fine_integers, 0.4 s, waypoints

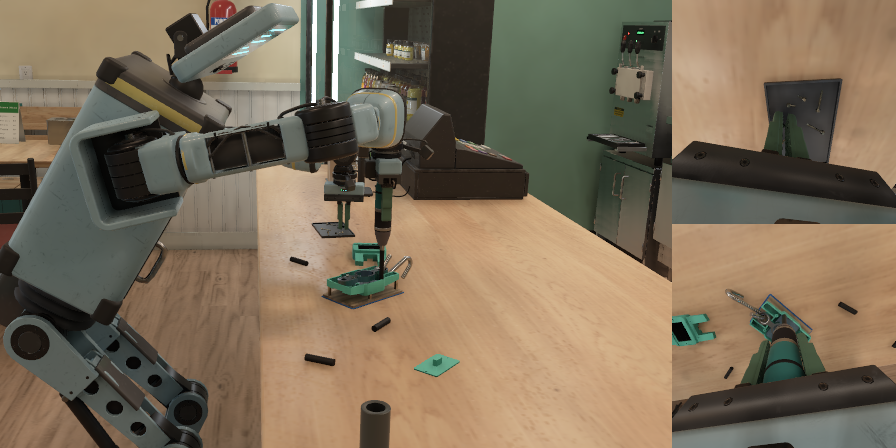R 543 -29 192, 1 1 -100, 1 -100 -1, 37. L 512 498 24, 0 0 -100, -99 15 0, 6. Base. Camera 293 -1575 578, 9 96 -26, 100 -9 2
54325,-2880,19168,-31361,-181,-120,3686,51223,49847,2412,-20494,23753,-2,587,0,0,0

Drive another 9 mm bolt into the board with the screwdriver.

54425,-2894,18876,-31371,-190,-72,0,55055,50402,2582,-20472,23745,23,355,1,-11,0
